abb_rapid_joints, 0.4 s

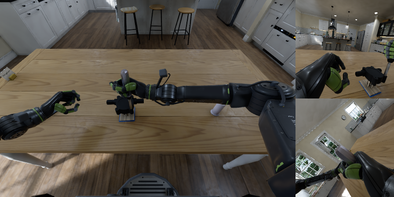R joints 78 28 -101 102 -127 -17 -69, 402 142 261, -50 87 0, 87 50 4, 0, tips 34 65 102, 20 39 67, 5 38 67, -9 33 62, -22 32 59. L joints 20 93 -55 112 49 22 72, 433 308 156, 31 -76 -58, -92 -8 -38, 3, tips 18 -34 106, 18 -60 108, 7 -44 74, -10 -40 66, -21 -39 60. Torso joints 381. Base. Head 0 50. Camera 97 2 586, 64 0 -77, 0 -100 0
T_ROB_R: MoveAbsJ [78.5,28.1,-101.0,101.6,-127.0,-16.5,-69.2], vmax, fine, tool0;
T_ROB_R: g_MoveTo 0.0;
T_ROB_R: Set_thumb [34.4,65.2,101.9];
T_ROB_R: Set_index [20.3,39.4,66.7];
T_ROB_R: Set_middle [5.3,38.4,66.7];
T_ROB_R: Set_ring [-9.5,33.4,62.5];
T_ROB_R: Set_little [-22.3,32.0,59.1];
T_ROB_L: MoveAbsJ [19.8,92.7,-54.8,112.2,49.3,22.1,72.3], vmax, fine, tool0;
T_ROB_L: g_MoveTo 2.6;
T_ROB_L: Set_thumb [17.5,-34.0,106.1];
T_ROB_L: Set_index [18.3,-59.7,107.9];
T_ROB_L: Set_middle [6.6,-43.5,74.2];
T_ROB_L: Set_ring [-9.7,-40.2,66.0];
T_ROB_L: Set_little [-21.1,-39.1,59.8];
Set_torso [381.2];
Set_base [0.0,0.0,0.0];
Set_head [0.0,49.9];

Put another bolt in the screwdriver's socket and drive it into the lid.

T_ROB_R: MoveAbsJ [79.6,28.3,-100.7,102.3,-126.6,-16.0,-68.6], vmax, fine, tool0;
T_ROB_R: Set_thumb [33.4,69.2,99.9];
T_ROB_R: Set_index [20.4,44.2,56.7];
T_ROB_R: Set_middle [4.8,45.4,54.7];
T_ROB_R: Set_ring [-10.6,44.3,54.2];
T_ROB_R: Set_little [-21.3,39.9,50.1];
T_ROB_L: MoveAbsJ [19.0,90.7,-53.9,104.8,38.7,25.9,75.0], vmax, fine, tool0;
T_ROB_L: g_MoveTo 2.7;
T_ROB_L: Set_thumb [17.4,-33.8,106.2];
T_ROB_L: Set_index [18.7,-59.7,107.6];
T_ROB_L: Set_middle [6.6,-43.9,73.6];
T_ROB_L: Set_ring [-9.7,-40.3,65.3];
T_ROB_L: Set_little [-21.0,-39.1,59.9];
Set_base [0.0,0.1,0.0];
